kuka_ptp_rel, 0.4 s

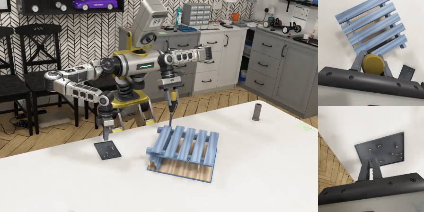R joints 46 87 -54 125 -96 85 -40, 320 -358 57, 0 0 -100, 98 -22 0, 9. L joints 111 4 -90 91 -95 89 -94, 455 -62 240, 44 0 -90, 0 -100 0, 36. Torso joints 315. Base. Camera 1645 -1066 944, -72 55 -42, 58 81 7

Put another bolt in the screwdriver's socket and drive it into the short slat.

R: PTP_REL {A1 0.00, A2 0.06, A3 0.00, A4 0.04, A5 0.02, A6 -0.04, A7 -0.01}
R: GRIP(9.5)
L: GRIP(26.3)
